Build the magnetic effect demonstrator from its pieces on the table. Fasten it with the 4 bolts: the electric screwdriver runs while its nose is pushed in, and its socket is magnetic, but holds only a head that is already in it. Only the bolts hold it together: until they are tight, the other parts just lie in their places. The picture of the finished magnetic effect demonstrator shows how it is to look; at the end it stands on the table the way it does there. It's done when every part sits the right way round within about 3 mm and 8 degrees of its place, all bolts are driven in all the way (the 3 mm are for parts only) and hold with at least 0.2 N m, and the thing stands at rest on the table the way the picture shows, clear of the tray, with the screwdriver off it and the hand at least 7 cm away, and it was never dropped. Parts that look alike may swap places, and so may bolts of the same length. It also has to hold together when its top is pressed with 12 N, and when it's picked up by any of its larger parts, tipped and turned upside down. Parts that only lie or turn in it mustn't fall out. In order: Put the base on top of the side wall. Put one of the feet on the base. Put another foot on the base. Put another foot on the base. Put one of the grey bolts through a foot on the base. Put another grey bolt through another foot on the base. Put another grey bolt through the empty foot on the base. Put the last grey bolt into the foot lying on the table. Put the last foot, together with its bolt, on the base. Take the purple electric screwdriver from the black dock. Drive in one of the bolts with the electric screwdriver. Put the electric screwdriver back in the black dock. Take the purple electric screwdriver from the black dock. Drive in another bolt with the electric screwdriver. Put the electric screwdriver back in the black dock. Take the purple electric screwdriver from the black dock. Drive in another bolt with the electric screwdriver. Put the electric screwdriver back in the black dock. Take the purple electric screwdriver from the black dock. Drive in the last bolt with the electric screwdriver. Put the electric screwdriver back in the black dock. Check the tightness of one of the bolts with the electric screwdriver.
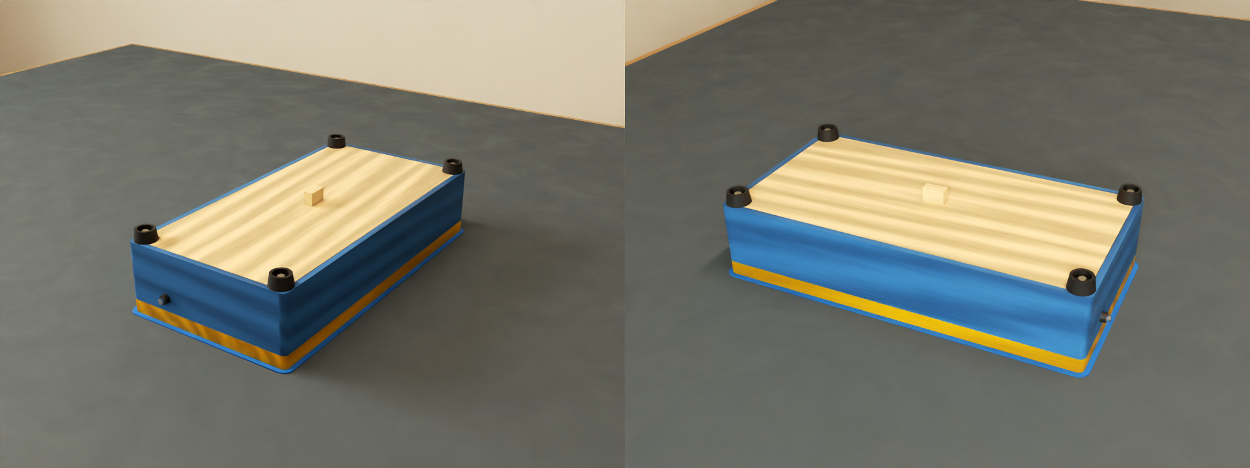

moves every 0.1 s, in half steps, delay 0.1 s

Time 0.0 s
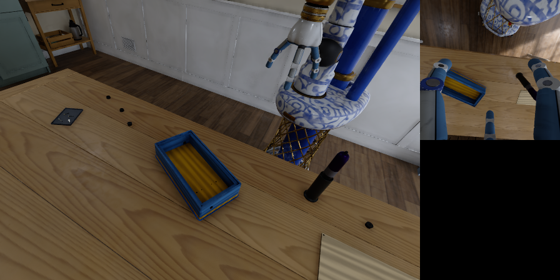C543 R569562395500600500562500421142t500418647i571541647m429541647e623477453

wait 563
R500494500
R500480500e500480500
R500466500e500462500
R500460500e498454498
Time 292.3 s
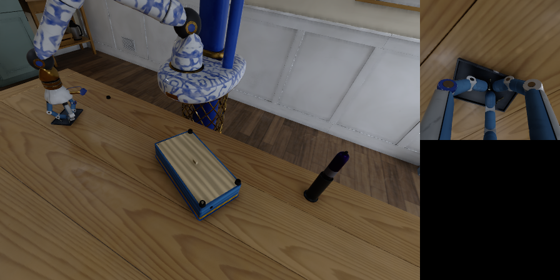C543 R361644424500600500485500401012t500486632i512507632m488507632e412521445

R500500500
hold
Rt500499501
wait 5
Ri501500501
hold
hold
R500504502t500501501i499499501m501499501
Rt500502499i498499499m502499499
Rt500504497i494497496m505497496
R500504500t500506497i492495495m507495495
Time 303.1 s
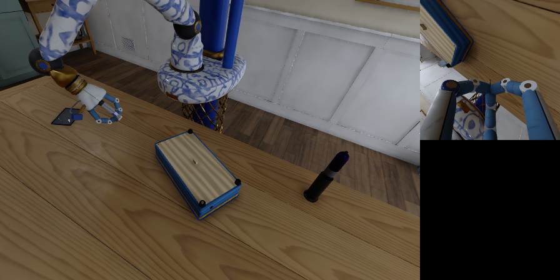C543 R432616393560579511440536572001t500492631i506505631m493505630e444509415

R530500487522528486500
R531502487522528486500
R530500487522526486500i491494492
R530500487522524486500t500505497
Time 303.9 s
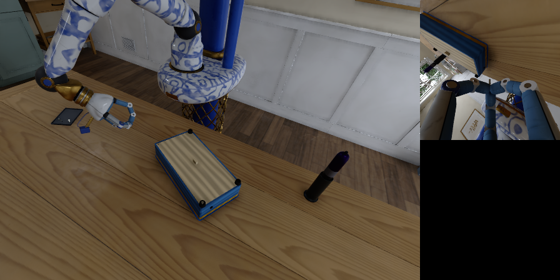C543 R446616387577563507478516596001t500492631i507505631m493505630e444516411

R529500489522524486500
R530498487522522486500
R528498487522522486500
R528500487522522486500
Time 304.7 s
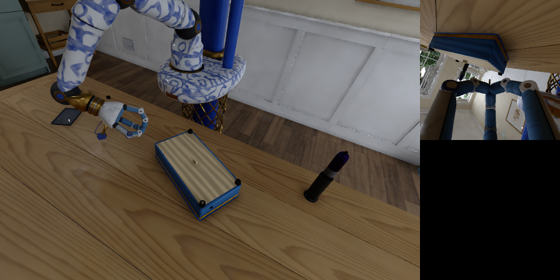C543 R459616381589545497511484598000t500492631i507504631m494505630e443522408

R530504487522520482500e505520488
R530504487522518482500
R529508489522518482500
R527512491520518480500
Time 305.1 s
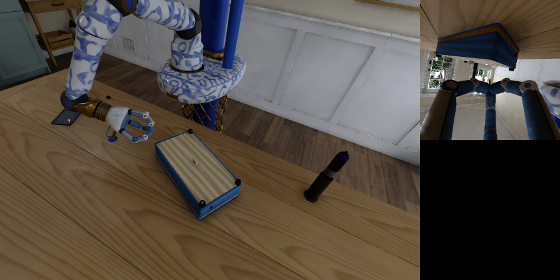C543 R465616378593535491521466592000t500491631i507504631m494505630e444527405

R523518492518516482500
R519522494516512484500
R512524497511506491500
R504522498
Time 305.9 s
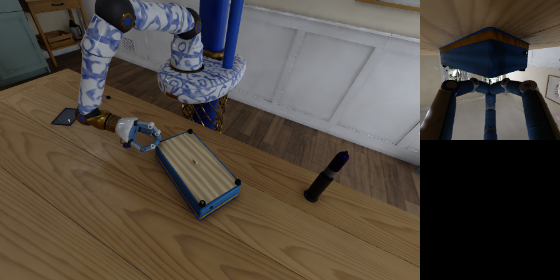C543 R470622376596524485526451583000t500491631i507504631m494505630e442535404

Rt500506496m507495494
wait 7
Rm507495495
Ri491494492
hold
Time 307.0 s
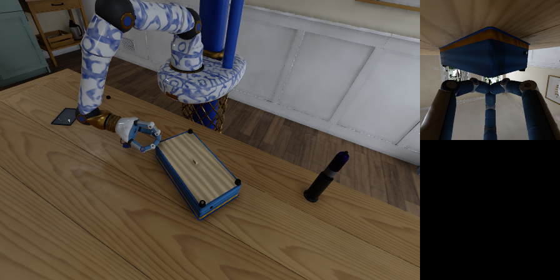C543 R470622376596524485526451583000t500491631i507504631m494504630e442535404

Rt500506495
hold
hold
hold
hold
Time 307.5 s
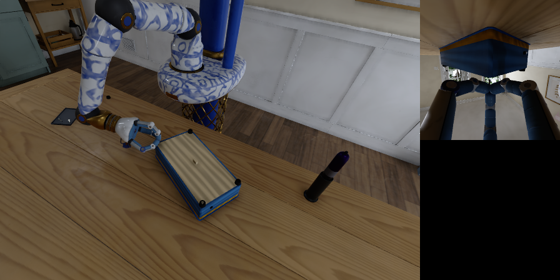C543 R470622376596524485526451583000t500491631i507504631m494504630e442535404

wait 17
Ri492494492
R500502500
R500506502
R500506502m506496495
R500506500
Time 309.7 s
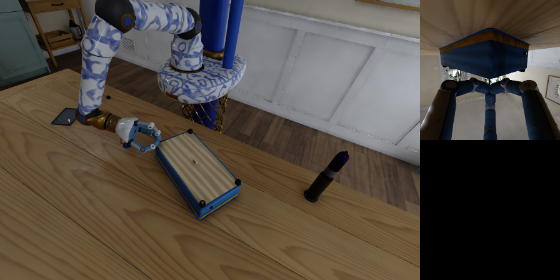C543 R470623376596524485525451583000t500491631i507504631m494504630e442536404

R500504500
R500504500
hold
hold
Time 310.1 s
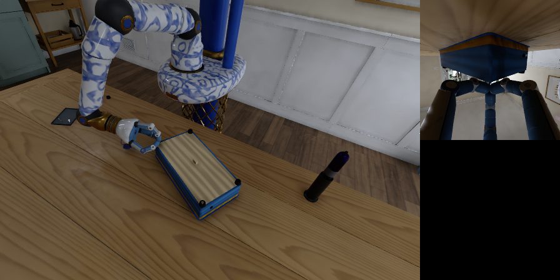C543 R470624376596524485525451583000t500491631i507504631m494504630e441536404

R500500500
Rt500507495
Rm506496496
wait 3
R498502500
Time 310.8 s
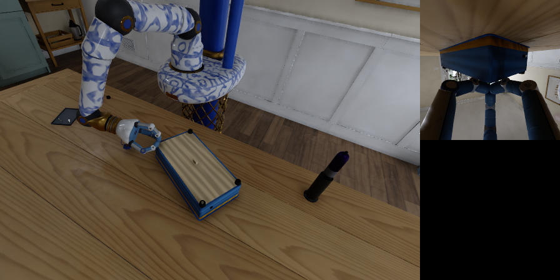C543 R470624376596524485526451583000t500491631i507504631m494504630e441536404

hold
R498502500
R498500500t500505496i493495494m505496497
R498500500t500502499i497498498m502499499
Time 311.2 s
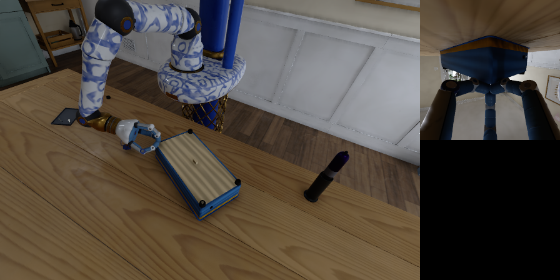C543 R470624376596524485525451583000t500493630i506503630m494504630e441537404

Rt500498501i501501501m499501501
Rt500497501i502502501m498502501
Rt500496501i503502501m497502501
Rt500496500i504502500m497502500
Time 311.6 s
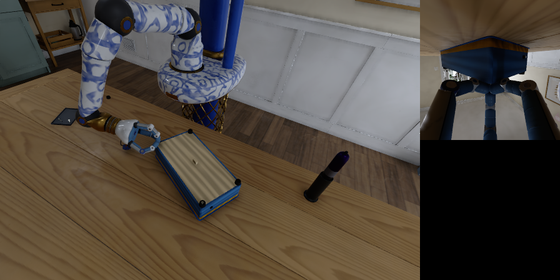C543 R469625376596524485526451583002t500490631i507504631m493505631e441537404

Rt500497501i504502501m496502501
Rt500498501i503502501
Rt500497501i503502502m496502502
R500498500i503502501m496501501
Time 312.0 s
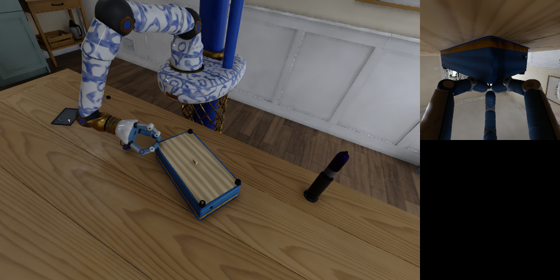C543 R469625376596524485526451583010t500487632i511506632m489507631e441537404

Rm497501501
R500494502t500496500i504503500m496502500
R500492502500498502500t500496500m497502500
R500490500493494507500
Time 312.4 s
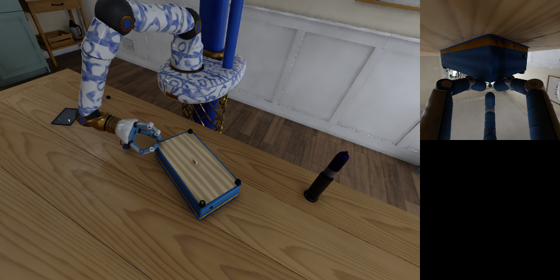C543 R469624376596524485525451584019t500482632i515509632m485509632e441536404

R500490498488490515500
R500488500484486520500i501500500
R500484500482484522500
R500486498482482522500
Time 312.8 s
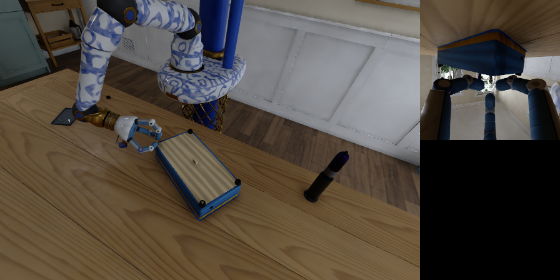C543 R469621376593536490523464590022t500481632i516510632m484509632e445529404

R502488498482480520500
R502492498482478520500
R500496498482478520500
R500500500482478520500
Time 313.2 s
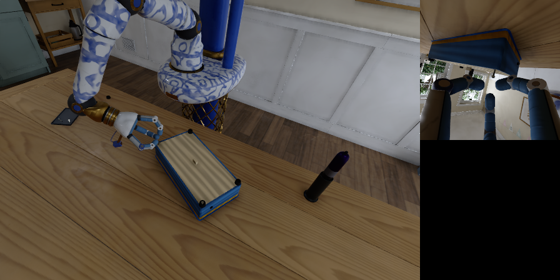C543 R469620376587549499513480597022t500481632i516509632m484509632e451522404

R500500500482478518500
R500498498482478518500
R500498498482476518500
R500498500482476518500
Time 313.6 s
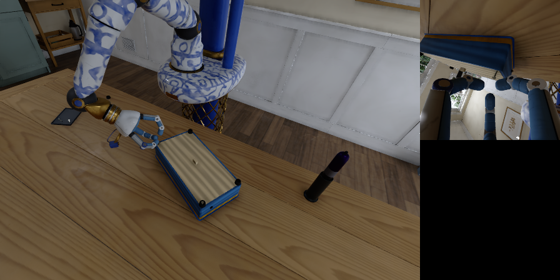C543 R469621376580560505498494600022t500481632i516509632m484509632e456517404

R502500500482476516500
R500500500482476516500
R500500500482474516500
R500498500482474518500
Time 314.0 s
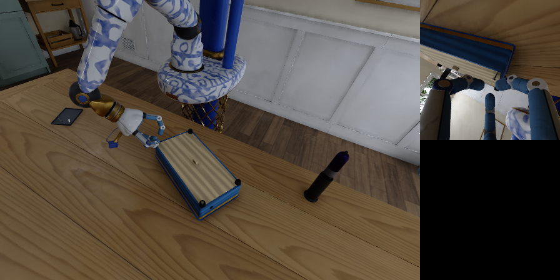C543 R469621376570570510480506598022t500481632i516509632m484509632e460513405

R502498498482474518500
R500500500482472516500e532480503
R500500500482472516500
R502500500482472516500
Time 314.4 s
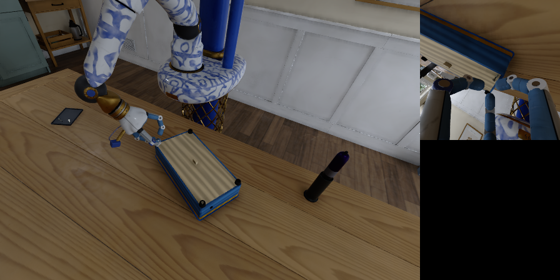C543 R469621376559580513460515590022t500481632i516509632m484509632e467508406

R502498500482472516500
R502498500484472516500
R502500500484472518500
R502500500482470518500
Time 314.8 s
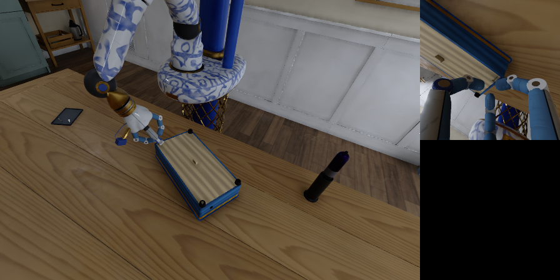C543 R469622376546588513440519578022t500481632i516509632m484509632e472503408

R502498500482470518500
R502498502484470516500
R502500502484470518500
R500500500484470518500
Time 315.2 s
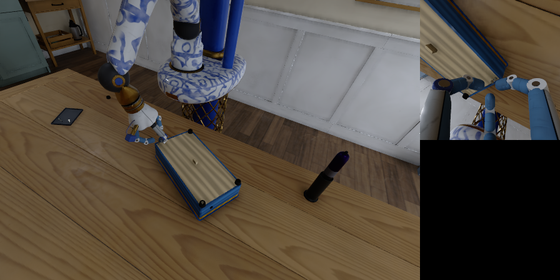C543 R468622377531594510422519560022t500481632i516509632m484509632e477498411

R502498500486468519500
R502500500488468521500
R502500500486468521500
R502500502488468521500
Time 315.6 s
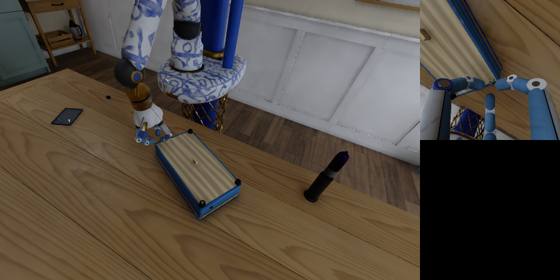C543 R468622376515599506408512538022t500481632i516509632m484509632e483494414

R502500502490468521500
R500500500490474519500
R500500500492478515500
R500498500497486510500
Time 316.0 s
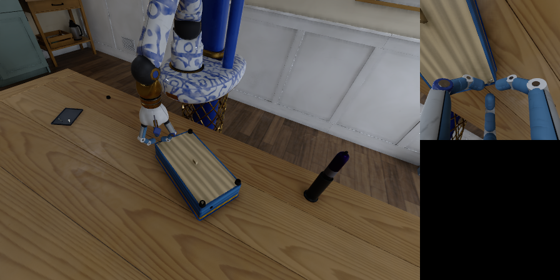C543 R468622377501600501402501518022t500481632i516509632m484509632e488492417

hold
R500500500
hold
hold
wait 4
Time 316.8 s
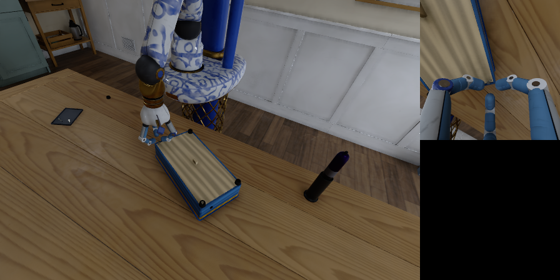C543 R468622377499600500401499516022t500481632i516509632m484509632e489492417

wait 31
R500502500
R500508502
R500516502
R500518502
R500516500
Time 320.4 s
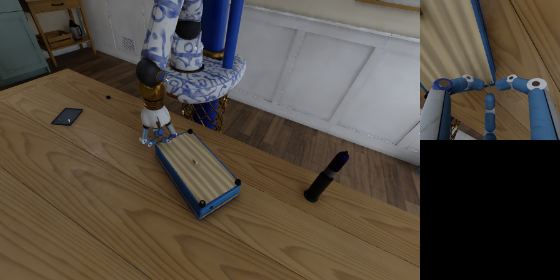C543 R468625377500600501401499516022t500481632i516509632m484509632e489494415

R500514502
R500512502
hold
R500502500
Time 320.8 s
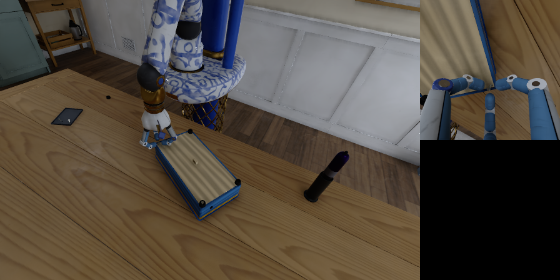C543 R468628377499600501401499516022t500481632i516509632m484509632e488495414

Rt500501500
Ri499499499m501499499
Rt500503499i496498498m504498498
Rt500503499i495497498m504497498
Rt500503498i496498498m504498498
R498500500t500502499m502499499
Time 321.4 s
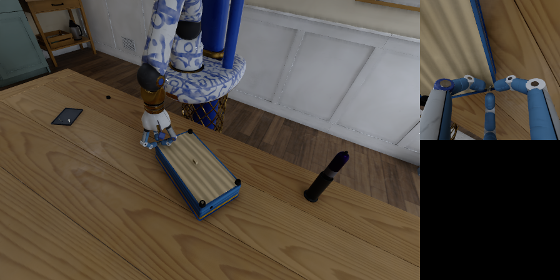C543 R468628377499600501401499516015t500484632i513507631m487507631e488495414

Rt500502499i498499499m502499499
hold
hold
Rt500501500m501499500
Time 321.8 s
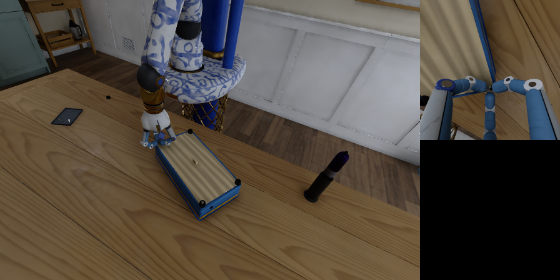C543 R467628377499600501401499516011t500486631i511506630m489506630e488495414

Rt500501500i499499500m501499500
Rm501499500
Rt500501500i499499500m501499500
Rt500502500i499499500m501499500
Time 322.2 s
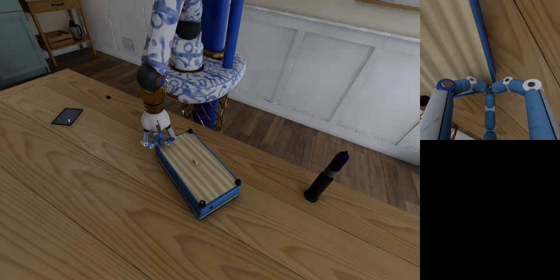C543 R467628377499600500401499516008t500487631i510506630m490505630e488495414

hold
Ri499499500m501500500
R498498500t500501500i498499500m502499500
Rt500501500
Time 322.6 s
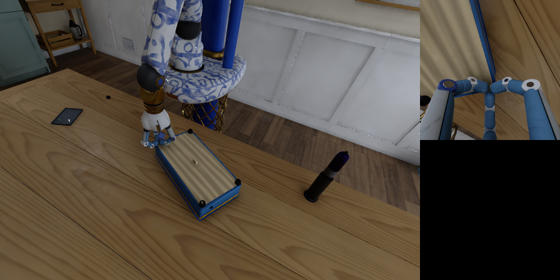C543 R467628377499600501401499516006t500488631i509505630m491505630e488495414

hold
Rt500502500
R500498500m502499500
hold
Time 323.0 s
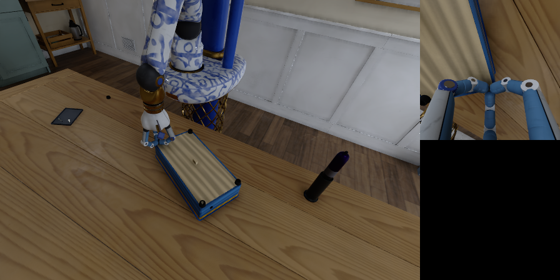C543 R467627377499600500401499516004t500489631i508504630m492505630e488495414

R500498500t500502499i498499500m502499499
Rm502498499
R500498500
R500498500i498499499
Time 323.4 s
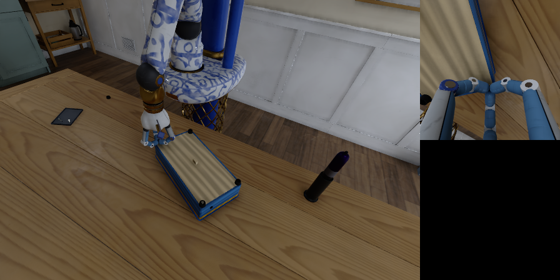C543 R467627377499600500401499516003t500490631i508504630m492504631e488495414

R500496500t500502500m502499499
R500492500i498499499
Rm502499499
Ri497498499m503499499
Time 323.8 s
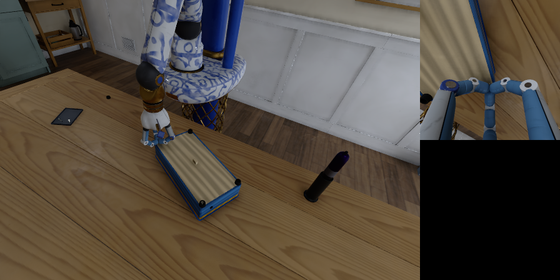C543 R467626377499600500401499516002t500491631i507504631m493504631e488494415

Rt500502499
Ri497498498
Rm504498498
hold
